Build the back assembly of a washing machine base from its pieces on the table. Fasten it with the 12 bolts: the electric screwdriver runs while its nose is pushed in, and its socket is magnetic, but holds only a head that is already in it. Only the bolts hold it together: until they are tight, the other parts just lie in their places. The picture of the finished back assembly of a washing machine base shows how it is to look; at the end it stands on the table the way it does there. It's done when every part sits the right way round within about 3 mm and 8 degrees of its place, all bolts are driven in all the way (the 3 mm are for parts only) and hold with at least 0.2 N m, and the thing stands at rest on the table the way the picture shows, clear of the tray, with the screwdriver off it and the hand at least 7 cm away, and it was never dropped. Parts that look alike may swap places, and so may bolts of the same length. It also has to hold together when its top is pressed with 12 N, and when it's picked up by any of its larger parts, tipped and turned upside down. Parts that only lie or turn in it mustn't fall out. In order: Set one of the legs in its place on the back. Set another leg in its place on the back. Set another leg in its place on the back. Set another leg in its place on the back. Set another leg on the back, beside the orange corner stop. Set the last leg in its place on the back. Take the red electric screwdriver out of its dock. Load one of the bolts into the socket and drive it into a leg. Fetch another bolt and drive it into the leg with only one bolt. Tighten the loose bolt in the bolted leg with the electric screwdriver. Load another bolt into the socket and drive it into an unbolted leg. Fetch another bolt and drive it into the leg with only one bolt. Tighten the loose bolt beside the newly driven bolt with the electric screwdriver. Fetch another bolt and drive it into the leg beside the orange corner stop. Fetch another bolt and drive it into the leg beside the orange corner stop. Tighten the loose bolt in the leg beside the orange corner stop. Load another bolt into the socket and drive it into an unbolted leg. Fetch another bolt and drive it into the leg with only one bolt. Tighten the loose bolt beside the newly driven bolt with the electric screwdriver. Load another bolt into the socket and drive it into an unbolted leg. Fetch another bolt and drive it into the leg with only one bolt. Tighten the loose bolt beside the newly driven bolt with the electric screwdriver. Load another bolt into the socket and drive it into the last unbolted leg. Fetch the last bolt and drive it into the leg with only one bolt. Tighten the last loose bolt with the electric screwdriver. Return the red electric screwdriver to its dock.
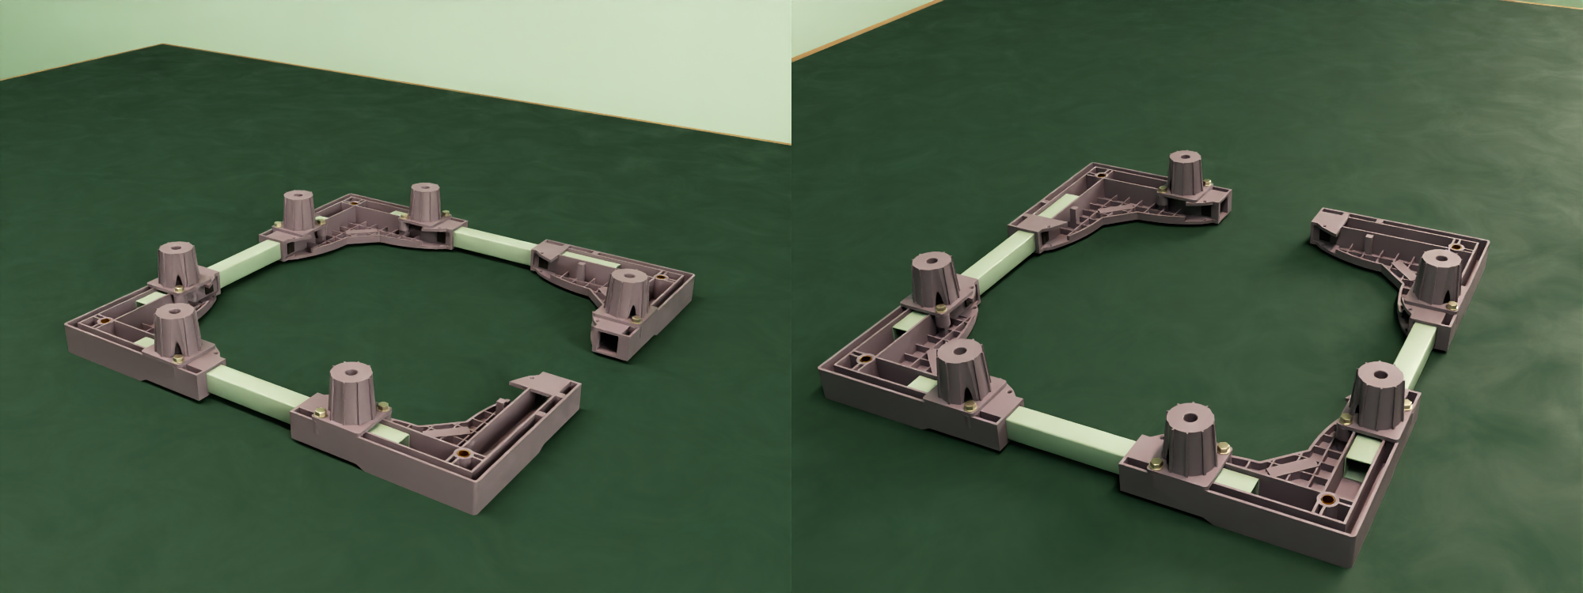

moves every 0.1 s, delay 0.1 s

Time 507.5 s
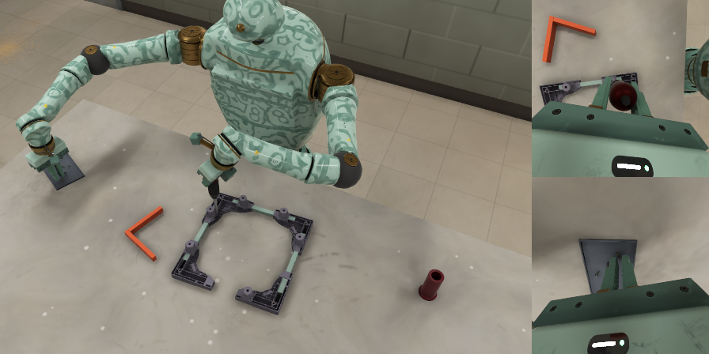C548 R335783504498600496442495419008e367715568 L463747468468591527564500577031e550718453

hold
hold
hold
hold
hold
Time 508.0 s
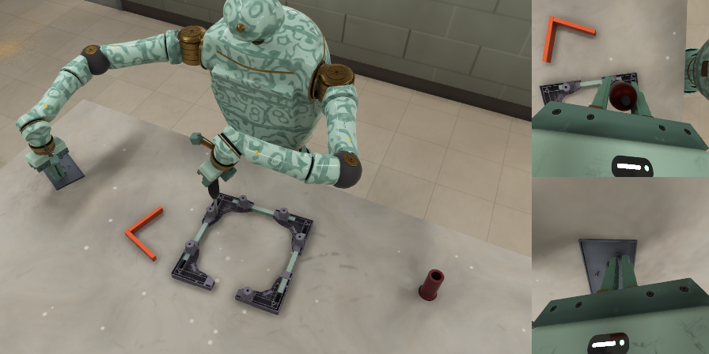C548 R335783504498600496442495419008e367715568 L463747468468591527564500577031e550718453

hold
hold
hold
hold
hold
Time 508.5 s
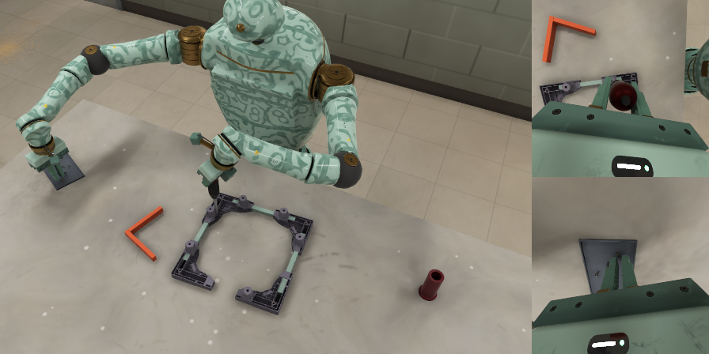C548 R335783504498600496442495419008e367715568 L463747468468591527564500577031e550718453

hold
hold
hold
hold
hold
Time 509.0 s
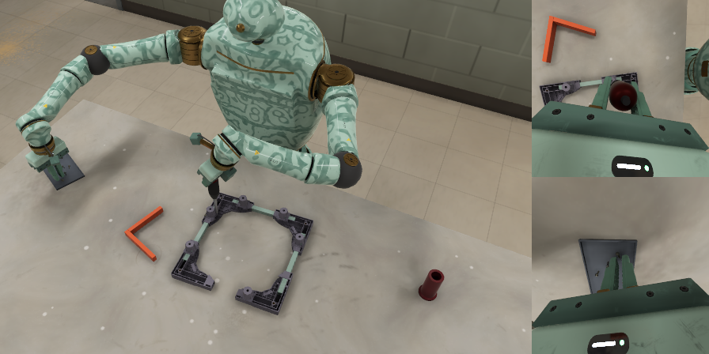C548 R335783504498600496442495419008e367715568 L463747468468591527564500577031e550718453

hold
hold
hold
hold
hold
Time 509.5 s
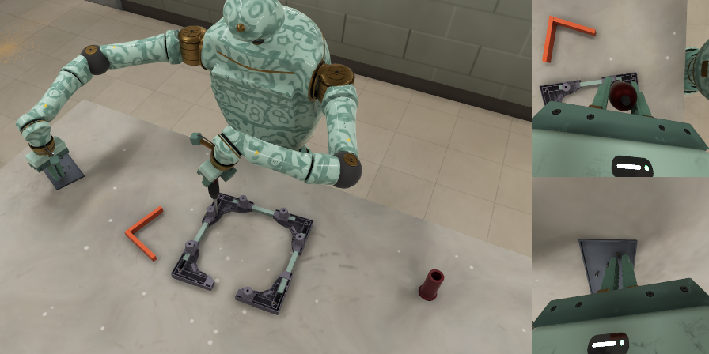C548 R335783504498600496442495419008e367715568 L463747468468591527564500577031e550718453

hold
hold
hold
hold
hold
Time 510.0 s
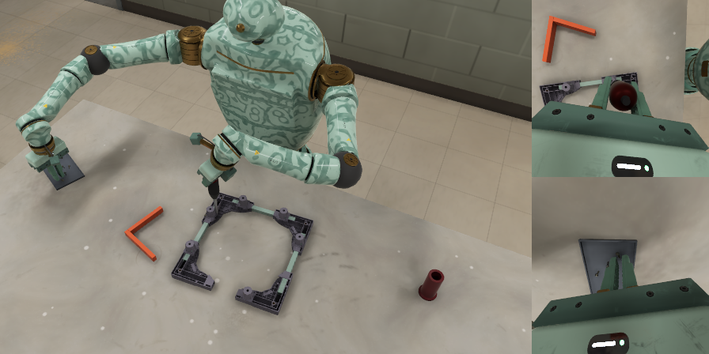C548 R335783504498600496442495419008e367715568 L463747468468591527564500577031e550718453

hold
hold
hold
hold
hold
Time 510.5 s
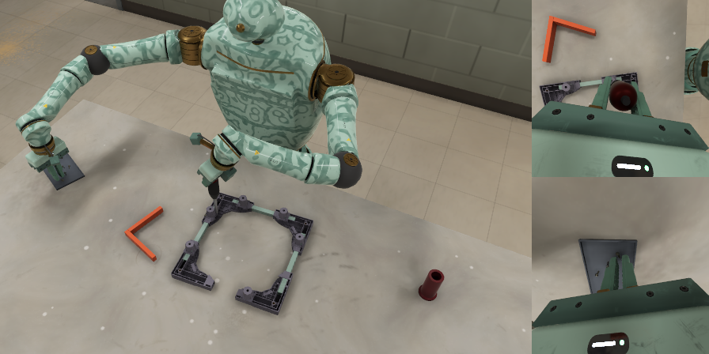C548 R335783504498600496442495419008e367715568 L463747468468591527564500577031e550718453

hold
hold
hold
hold
hold
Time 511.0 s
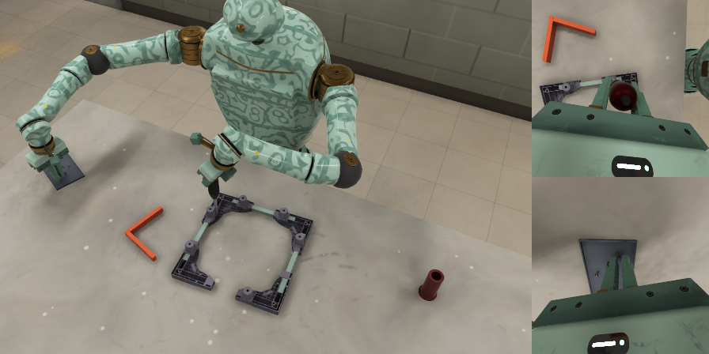C548 R335783504498600496442495419008e367715568 L463747468468591527564500577031e550718453

hold
hold
hold
hold
hold
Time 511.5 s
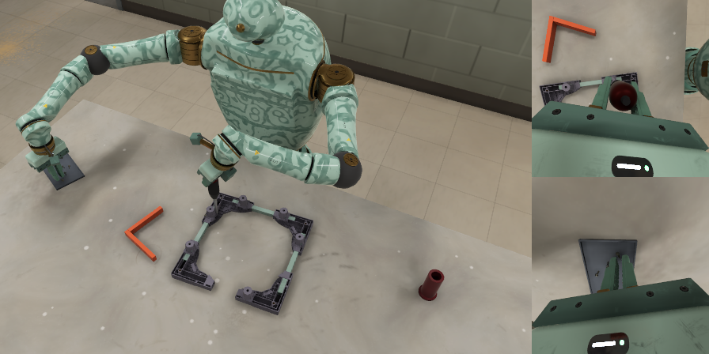C548 R335783504498600496442495419008e367715568 L463747468468591527564500577031e550718453

hold
hold
hold
hold
L500499501499501499500
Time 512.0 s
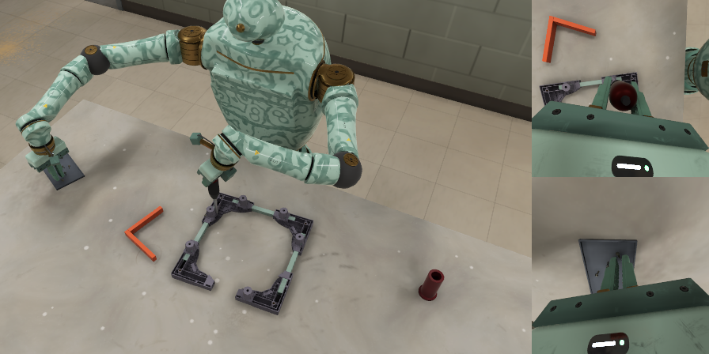C548 R335783504498600496442495419008e367715568 L463747468468591527564500577031e550718453

R500500501500498500500 L500499503498501499500
R500501502500496500500 L500499506496500499500
R500503502500494500500 L501499510493500499500
R500505501500493500500 L500500513490500499500
R500505501499494500500 L500501516488500499500
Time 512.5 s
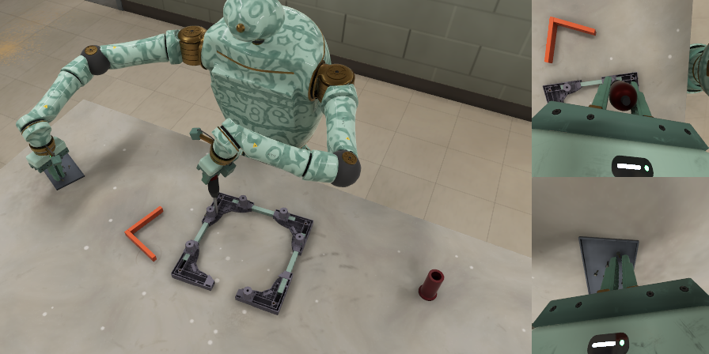C548 R335785505499600496448496415008e367716568 L463747472469594518565507576031e549716452

R500505501499496500500 L500502517486500499500
R500503501500498500500 L499503518485500499500
R500502500 L499504518485500498500
L499505517486501499500
R500500500500500500492 L500504516487501499500
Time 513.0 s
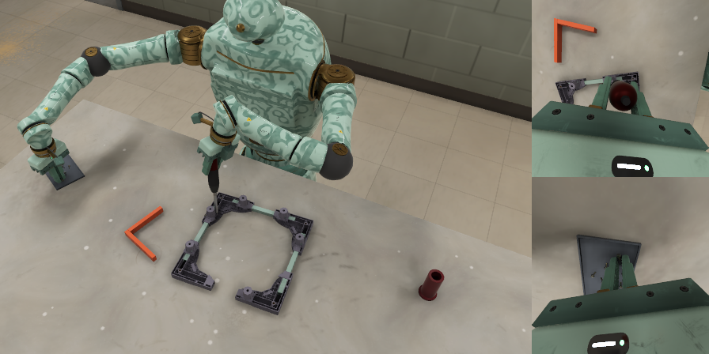C548 R335786505499600495452495413008e367717568 L462750481471595492565525572031e542710453

L500502514489500499500
L500498511492500499500
L499491507
L498485502
R500498501 L496481493505500501500
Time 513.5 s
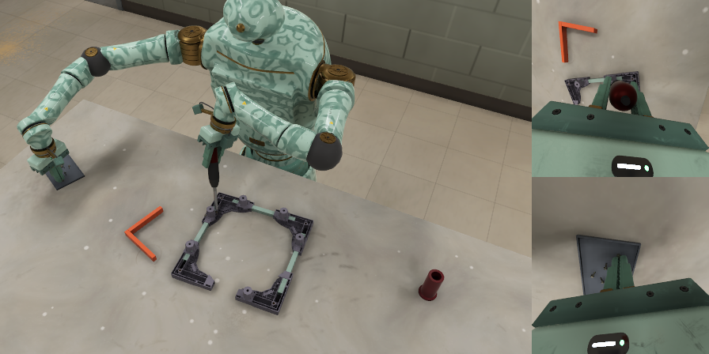C548 R334786505499600495452495413002e367717567 L462747485472594481565533568031e536703455

R500495501 L493479485510500502500e510506497
R501489500 L489479475516500502500
R501485500 L486481469520500502500
R501482500 L485484466522500502500
R501482500 L487490469521500502500
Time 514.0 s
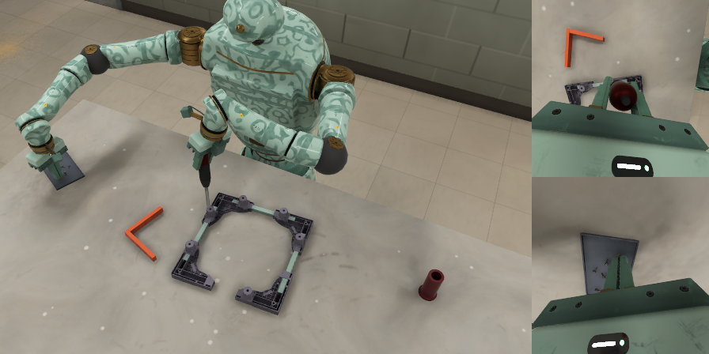C548 R335781505499600495452495413002e367714569 L456738472470595510565512575031e540708453

R500484500 L492498476516500502500
R500489501 L497505484510499501500
L501511493505499500500
L503512499
L503509501
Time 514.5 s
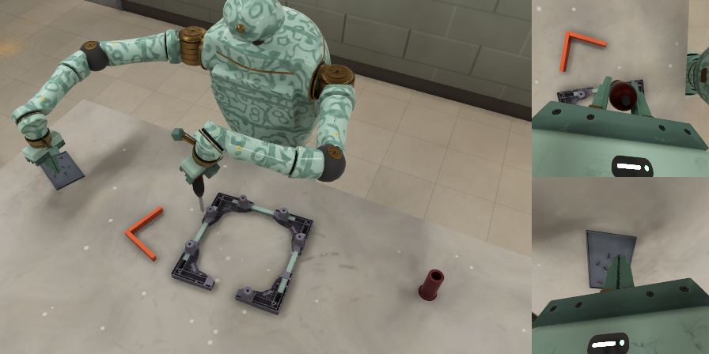C548 R335776505499600495452495413002e367712569 L454742465469591527564499576031e540714453

L502505501
hold
hold
hold
L501498501
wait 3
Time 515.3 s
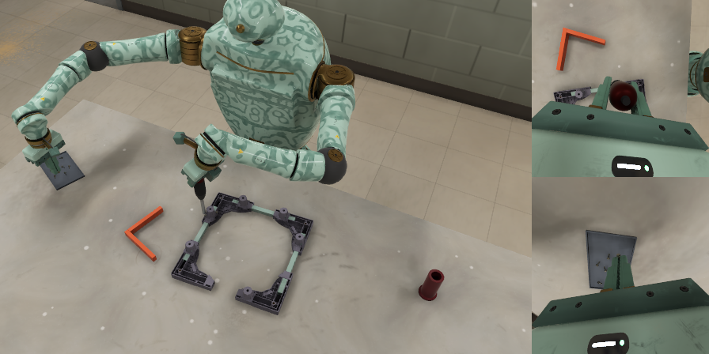C548 R335776505499600495452495413002e367712569 L454744465469591527565499576031e540715453

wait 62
L501500500
L502501500
L502503501
L502502501
L502501501
L502501501
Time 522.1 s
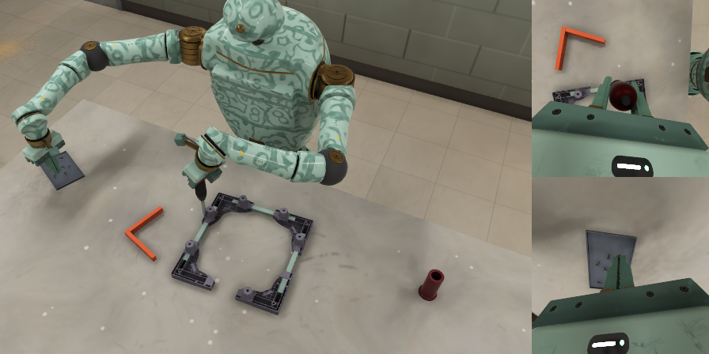C548 R335776505499600495452495413002e367712569 L455745465469591527564499576031e541716453

L501501501
hold
L501500500
hold
L501499501
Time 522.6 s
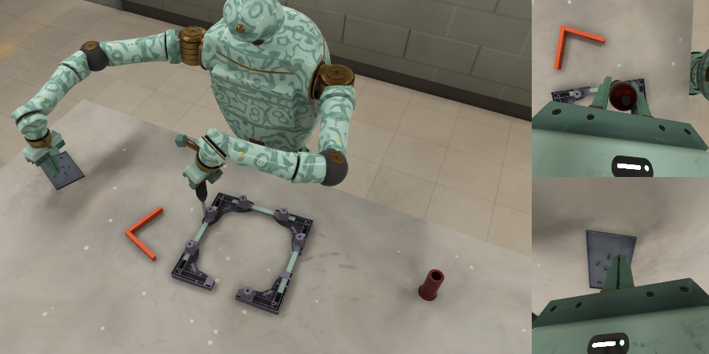C548 R335776505499600495452495413002e367712569 L455746465469591527565499576031e541717453

L500499502
hold
L500500501
hold
L500501500
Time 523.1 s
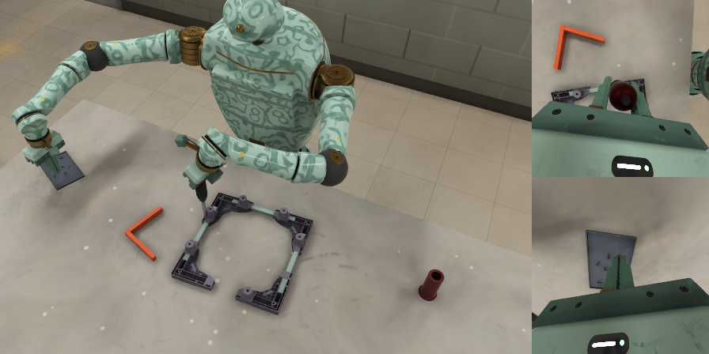C548 R335776505499600495452495413002e367712569 L455746465469591526565500576031e541717453

L500502500
L501503500
L501504500
hold
L500504501
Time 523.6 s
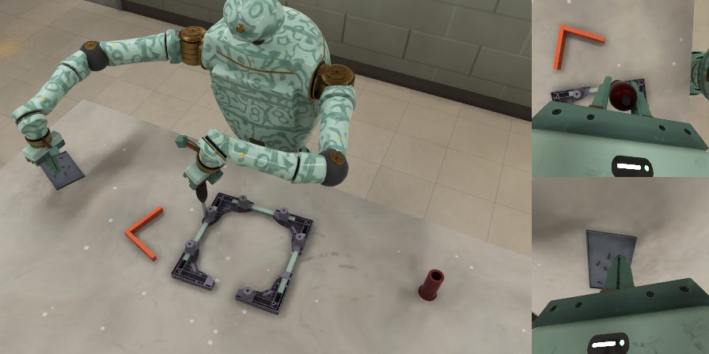C548 R335776505499600495452495413002e367712569 L455747465469591527565500576031e541718453

L500504501
hold
hold
L500503500
hold
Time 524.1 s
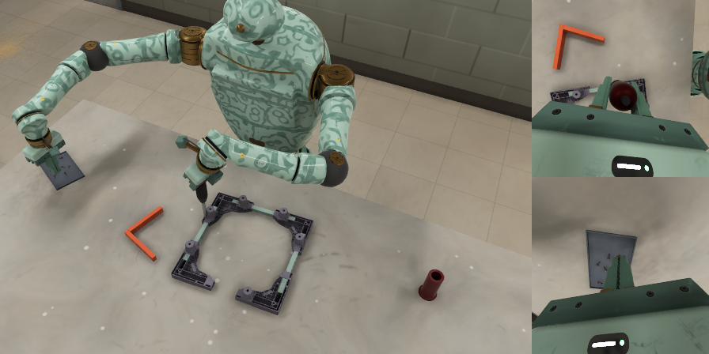C548 R335776505499600495452495413002e367712569 L455747465469591527565500576031e541718453

hold
hold
hold
R500499500 L500503500
hold
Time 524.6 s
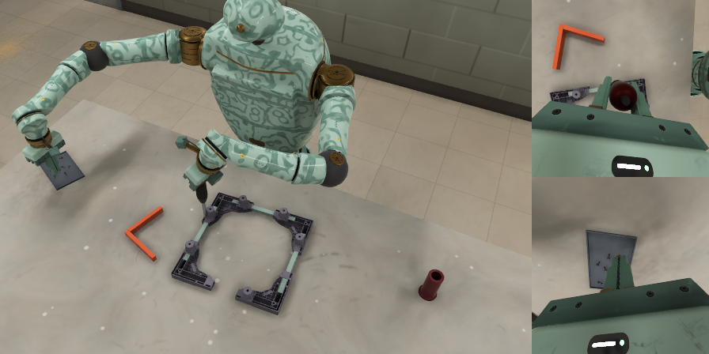C548 R335776505499600495452495413002e367712569 L455748465469591527565500576031e541718453

hold
hold
hold
L501503501
hold
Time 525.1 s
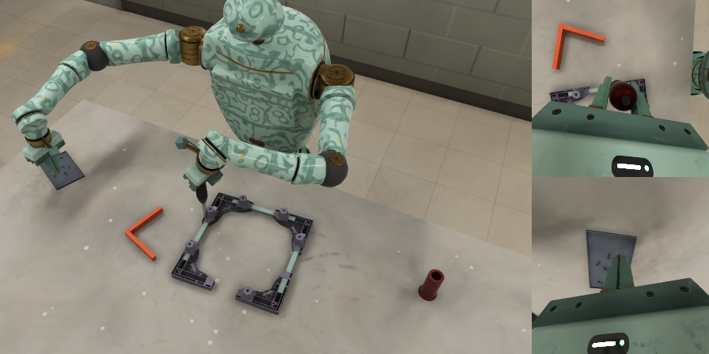C548 R335776505499600495452495413002e367712569 L455748465469591527565499576031e541718453

hold
hold
hold
hold
hold
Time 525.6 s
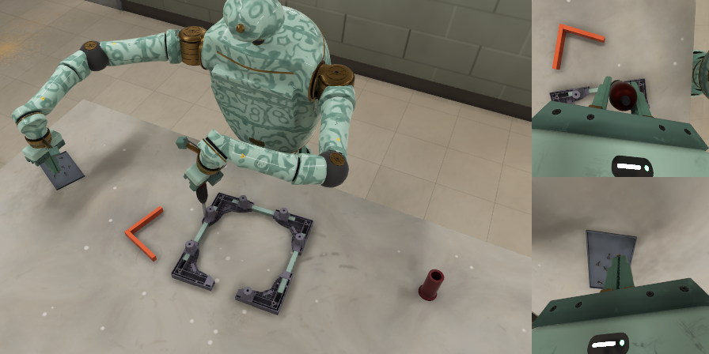C548 R335776505499600495452495413002e367712569 L455748465469591527564500576031e542718453

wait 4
L500500500
L501498500
L501498501
L501499501
hold
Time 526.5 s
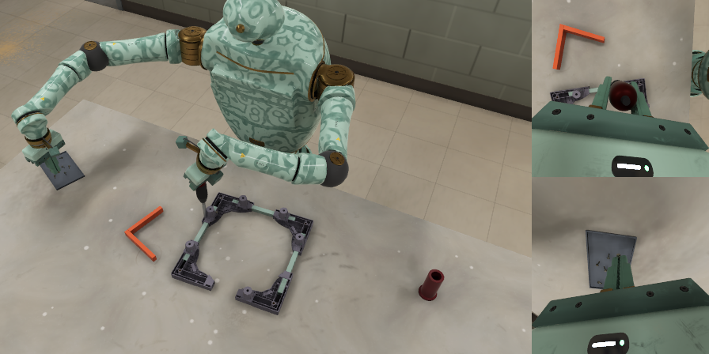C548 R335776505499600495452495413002e367712569 L455747465469591527564500576031e542718453

hold
hold
hold
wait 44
R502499501
R507498500499500499500 L499499502499500499500
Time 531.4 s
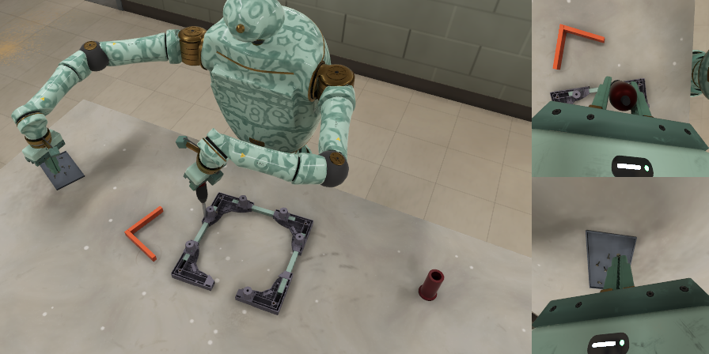C548 R335776505499600495452495413002e367712569 L455747465469591527565500576031e542718453

R513496498498500497500 L496499504497500497500
R523495495497500495500 L493500507495500495500
R534495493496499492500 L491500509493500493500
R546494491495499489500 L490501511491500492500
R553494490494499488500 L489502513490501491500
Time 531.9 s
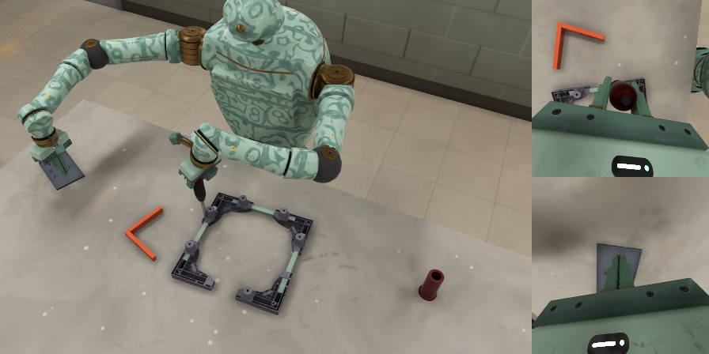C548 R346775502507599491452495413002e366713573 L452748468478596519564500576031e533712454

R555494488494499487500 L488503513489501491500
R555494487494499487500 L488504513489500491500
R555494487493499486500e500503503 L489505513490500491500
R556494487493499486500 L490505512490501492500
R556494488493499487500 L492503510491500494500
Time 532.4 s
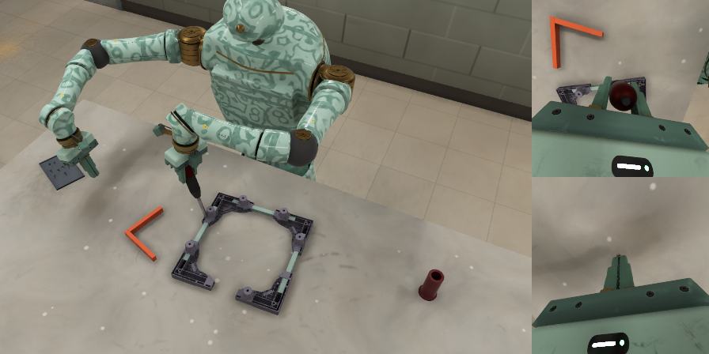C548 R374772496529594480452496412002e366715576 L446750474496600500565502576031e517703461

R556494488493499487500 L493499508493500496500
R557493488493499487500 L496491506496500497500
R556492488493499487500 L498484504499499500500
R555493488493499487500 L501477501502496505500
R555494487492499486500 L504473499505493511500e520497489
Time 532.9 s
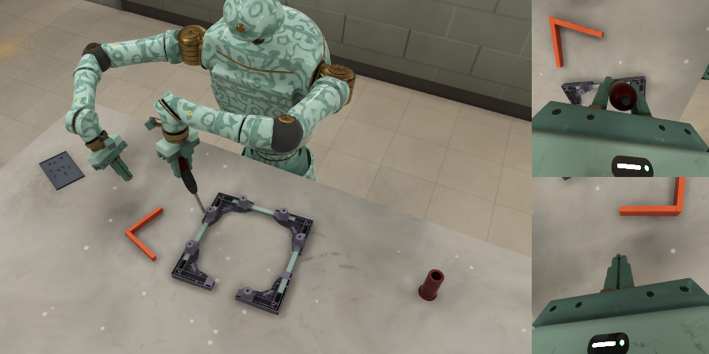C548 R403769489549582471453497412002e366720574 L443747477501600492564505576031e514697464

R554493487492500487500e502512491 L506472497509489518500
R553493488493500487500 L507472496512486523500
R548493489494500488500 L509470495515484526500
R540495492495499490500 L510471496518483526500
R529496494496500493500 L510471495521483526500
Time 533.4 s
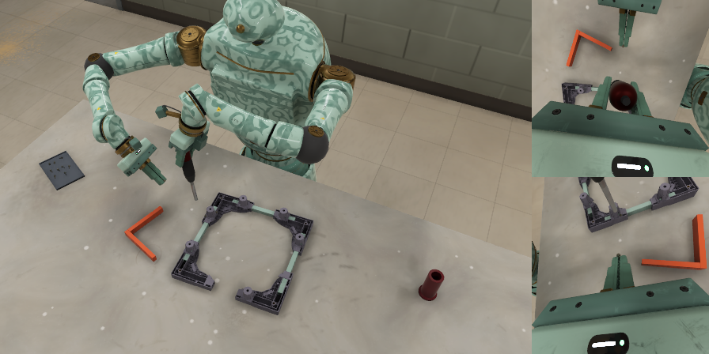C548 R429766483565566463453497412002e368726569 L446733476464593508542509591031e536704454

R519497497497500495500 L508474495521485524500
R509498499 L506481497518489520500
R503499500 L503491499513492515500
L499500500508495509500
L497506502504498505500
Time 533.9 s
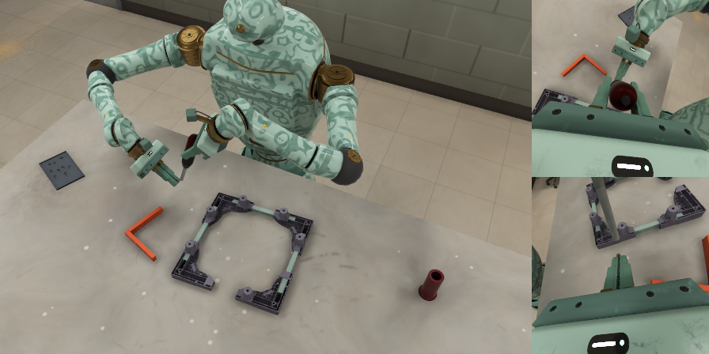C548 R435765482569561461453497412002e368728568 L449724474431569522521490597031e552718452

L497507503502500502500
L498505502
L499502501
hold
hold
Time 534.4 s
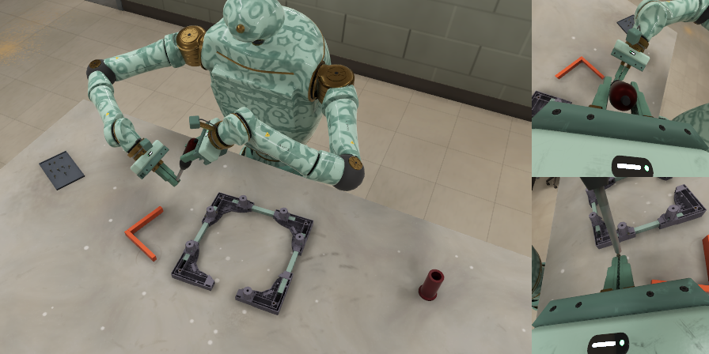C548 R435765482569561461453497412002e368728567 L448727474429567523521488597031e552721453

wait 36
L501499501
L501500501
L501501501
L502502501
L502502501
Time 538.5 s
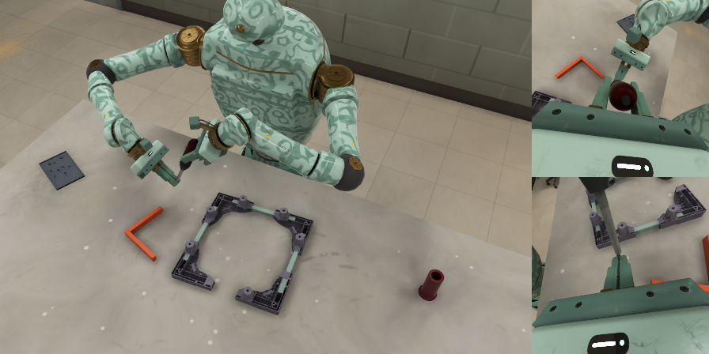C548 R435765482569561461453497412002e368728567 L448728475429567523521488597031e552721453

R500499501 L502502501
L502502501
L501501501
L500501501
hold
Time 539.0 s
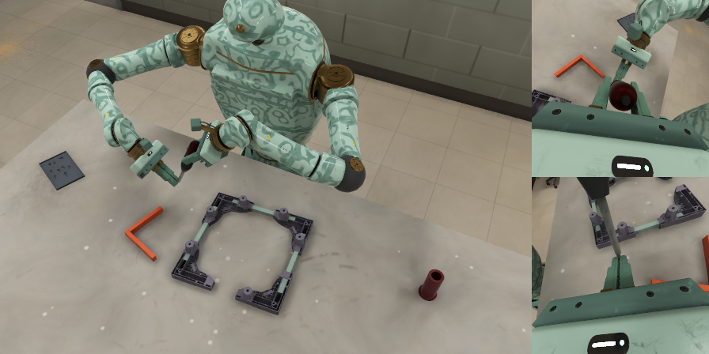C548 R435765482569561461453497412002e368728568 L448730475429567523521488597031e553722453

L501500501
hold
L501499502
L500499502
L499499501
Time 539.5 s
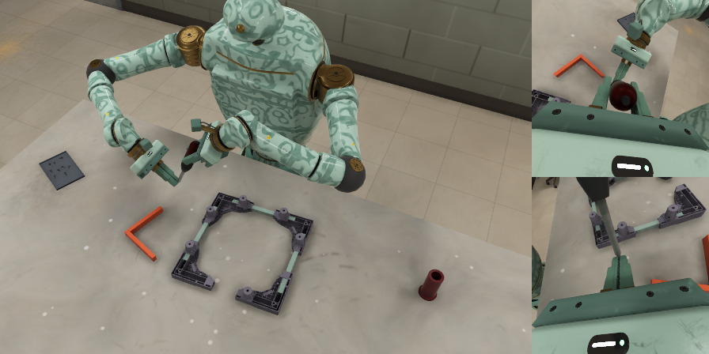C548 R435765482569561461453497412002e368728568 L448730475429567523520488597031e553723453

hold
hold
L501500500
hold
L500501501
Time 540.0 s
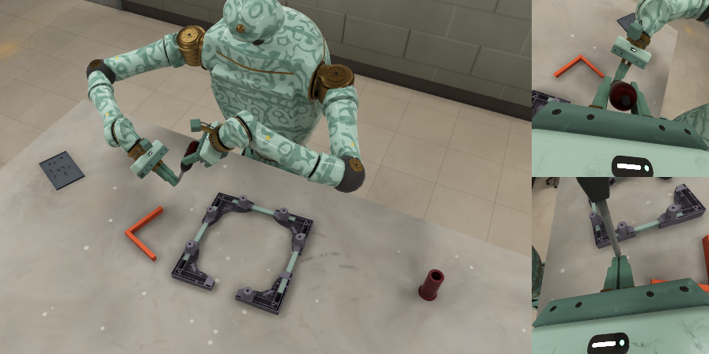C548 R435765482569561461453497412002e368728568 L448730475429566523521488597031e553723453

L499502501
L498504502
R501497500 L498505502
L499504502
hold
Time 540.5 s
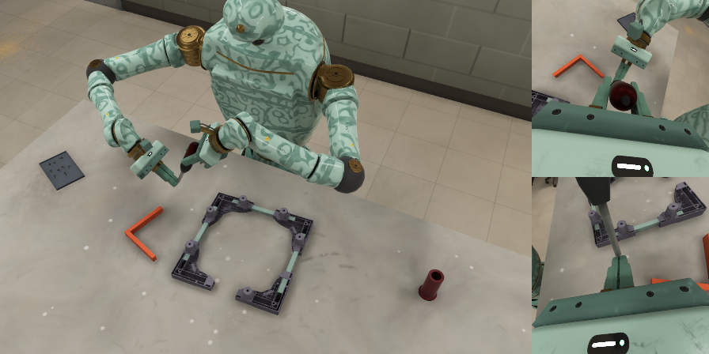C548 R435765482569562461453497412002e368728567 L448731475429566523520488597031e552724453

L501500501
L501497500
L501497500
L501498501
hold
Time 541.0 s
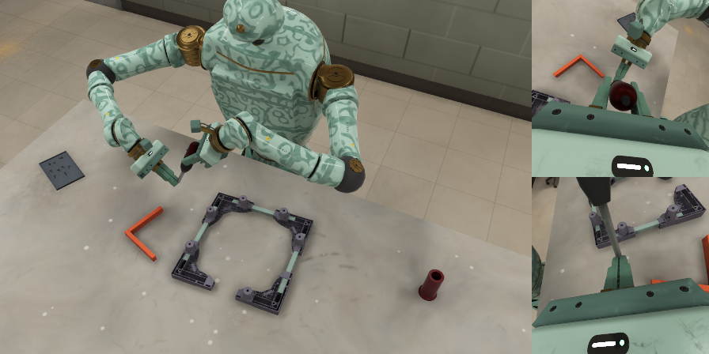C548 R435765482569561461453496412001e368728567 L448731475429566523521488597031e553723453

hold
hold
hold
hold
hold
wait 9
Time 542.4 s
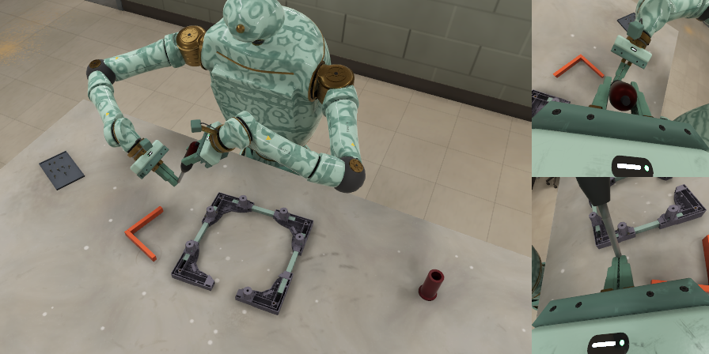C548 R435765482569561461453497412001e368728567 L448731475429566523521488597031e553723453

hold
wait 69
R500500501500500500514
R500500501500500500513
hold
hold
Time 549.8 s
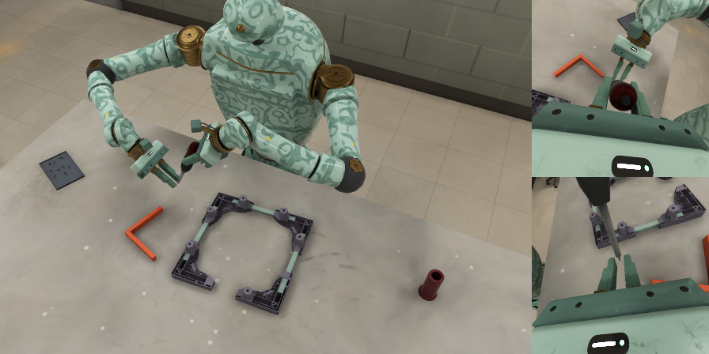C548 R435765482569561461453497412015e368728568 L448731475429567523521488597031e553723453

hold
hold
hold
R499498501 L500497501
R497497502 L501497500
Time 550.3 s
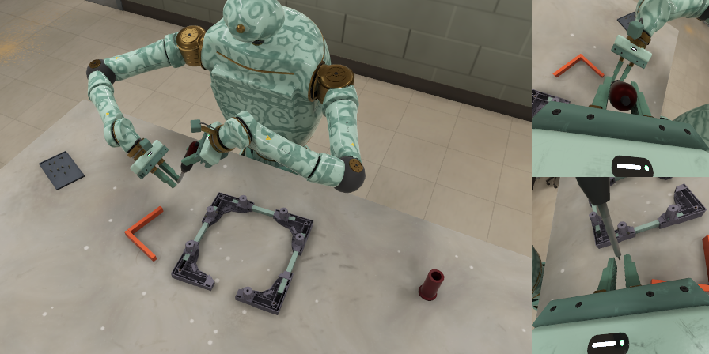C548 R435765482569561461453497412015e368728568 L448731475429567523521488597031e553723453

R491496503502503500500 L506496500499501498500
R484496503506507500500 L514496499497503496500
R475497502511512500500 L526497499494506492500
R468499500516518499500 L537501499491509488500
R462502498522524499500 L546509499488511484500
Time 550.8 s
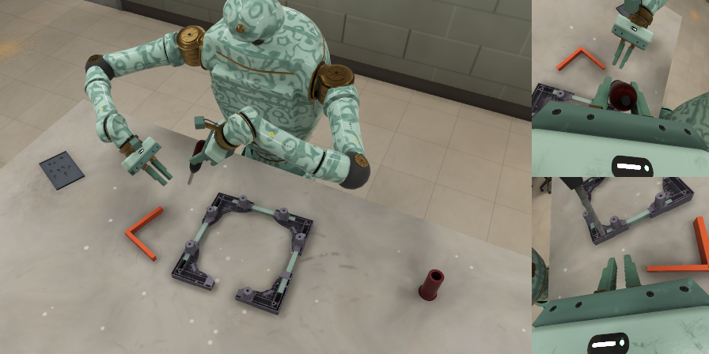C548 R425764483563566459439510421015e367725572 L458730474439576522527493596031e557717452

R460503498525528499500 L549516500488513482500
R460505498525531498500 L543519500490512484500
R460506499524533498500e499487501 L533521500493509489500
R459506501523533498500 L520520501497505494500
R459505503522534499500 L512517502499502497500
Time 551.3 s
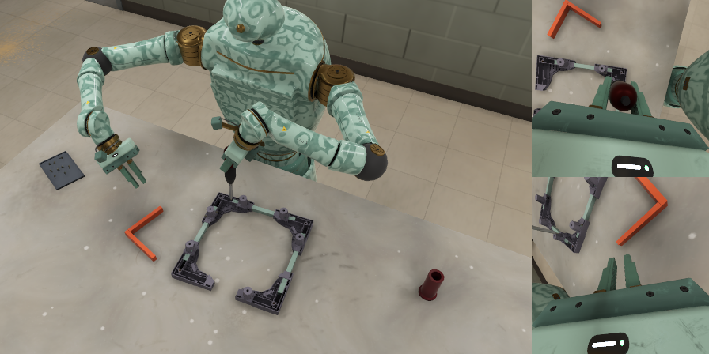C548 R404766482544582462410537476015e366719573 L477740474461590518542500591031e566713454

R460505505521535498500 L505511502
R460504505520536498497 L502506502
R460504508519536498507 L501502502
R459504510518536499505 L501500501
R461505512516537499500
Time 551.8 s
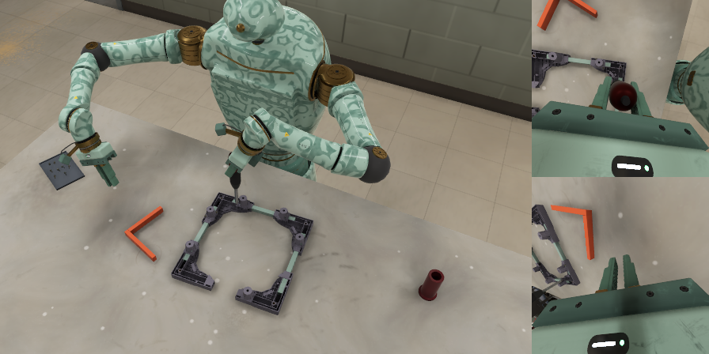C548 R382769485526592472420537547010e366716574 L478744474462591518543499591031e567715454

R463505512515537499500
R465504512514538498500
R467503513514538499500
R467503515513539499500
R469503516512538499500
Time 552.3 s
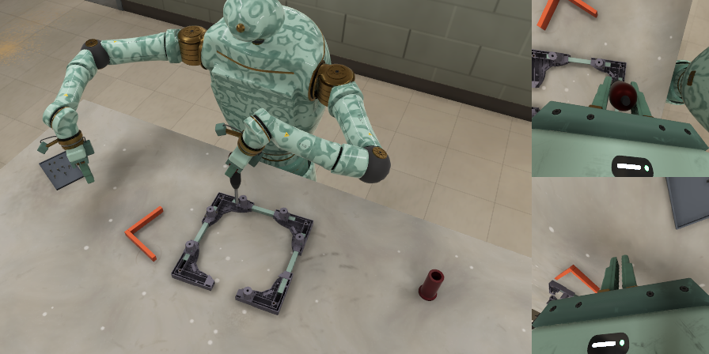C548 R364772491513598483472520594007e366714575 L478744474462591518542499591031e567715454

R469503517511539500500e500495501
R470503517510539500500
R471503518510539500500
R472504520510539500500
R473503520509539501500
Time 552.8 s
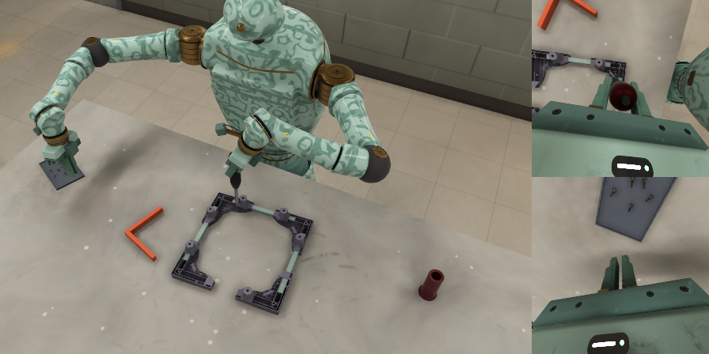C548 R348774501506600495541502591007e366713575 L478744474462591518542499591031e567715454

R475504520508537502500
R481507517506531502500
R486511513505525501500
R492514509503516501500
R496515505502508501500
